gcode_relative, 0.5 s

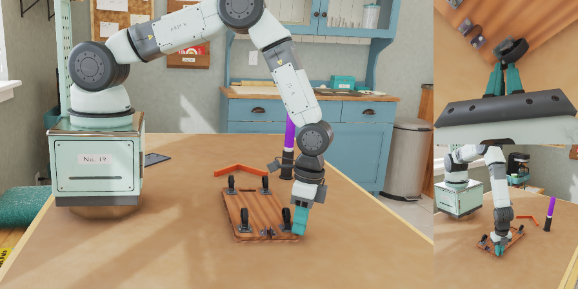R 473 -215 29, -6 3 -100, 50 87 0, 11. Camera 144 -1026 453, 14 95 -26, 99 -14 4

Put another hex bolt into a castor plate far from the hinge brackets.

G91 G1 X7.6 Y16.6 Z37.0 A1.1 B0.6 C5.3 S10.8
